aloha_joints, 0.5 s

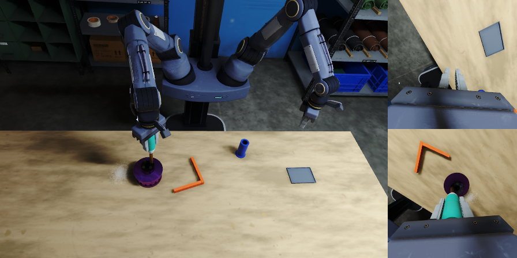R joints 9 42 17 64 -32 78 -34, 587 -262 212, 1 0 -100, 71 -70 1, 35. L joints -7 25 -38 97 -3 53 34, 428 399 152, 0 0 -100, 87 -49 0, 14. Torso joints 480. Base. Camera 1146 -197 987, -63 10 -77, 5 100 8
[-0.121, 0.441, -0.671, 1.698, -0.047, 0.924, 0.601, 0.12, 0.163, 0.728, 0.305, 1.118, -0.565, 1.369, -0.598, 0.32, 0.480, 0.000, 0.000, 0.000]

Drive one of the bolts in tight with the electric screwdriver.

[-0.121, 0.441, -0.671, 1.697, -0.047, 0.925, 0.602, 0.12, 0.164, 0.740, 0.302, 1.114, -0.564, 1.369, -0.598, 0.00, 0.479, 0.000, 0.000, 0.000]
